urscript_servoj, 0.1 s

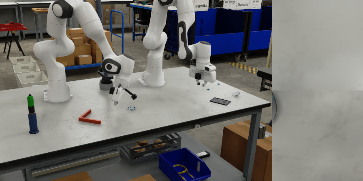R joints 10 21 25 138 -30 39 6, 422 -104 62, -7 -25 -97, 82 -56 8, 17. L joints -35 7 8 159 -3 14 -99, 406 525 81, 1 0 -100, 97 25 1, 32. Camera 1992 -768 749, -84 42 -34, 45 89 1
servoj([0.1749, 0.3695, 0.4415, 2.4035, -0.5194, 0.6816, 0.0965]) # right
rq_move(201) # right
servoj([-0.6045, 0.1154, 0.1462, 2.7734, -0.0447, 0.2523, -1.7347]) # left
rq_move(153) # left

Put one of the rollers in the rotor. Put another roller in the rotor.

servoj([0.2415, 0.4517, 0.4805, 2.2726, -0.5220, 0.7740, 0.0400]) # right
rq_move(255) # right
servoj([-0.7071, 0.1121, 0.1053, 2.7737, -0.0497, 0.2521, -1.9692]) # left
